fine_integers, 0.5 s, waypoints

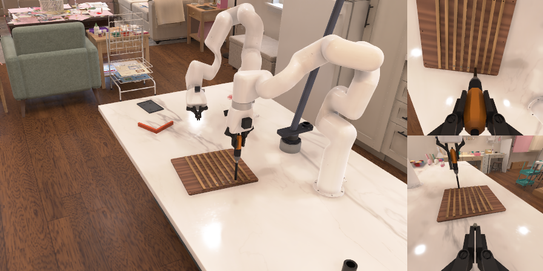R 359 -275 891, 31 88 -37, 94 -33 0, 2. L 383 124 961, 1 0 -100, -100 0 -1, 27. Camera 1141 1252 1740, -41 -77 -49, -89 46 2
35940,-27547,89076,-17707,-12550,-11992,185,38271,12377,96112,-22160,22179,-156,2661

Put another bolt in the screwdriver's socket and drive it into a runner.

39642,-21774,89167,-15666,-14317,-10542,3,35709,12389,96034,-21436,21427,-1655,114
